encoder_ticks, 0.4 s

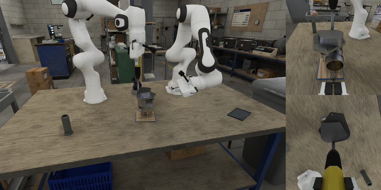R joints 47 -19 -6 133 -2 66 -22, 396 -65 1127, 0 0 -100, 90 -43 0, 30. L joints 0 11 5 141 73 80 -150, 445 149 952, -25 -93 -28, -97 25 5, 3. Camera 1310 -239 1325, -89 20 -40, 22 98 -1
2587,1833,1984,3566,2028,2793,1798,30,2044,2177,2102,3655,2875,2954,347,3

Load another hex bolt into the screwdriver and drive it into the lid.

2587,1834,1984,3573,2026,2784,1799,0,2058,2170,2121,3664,2914,2954,316,0
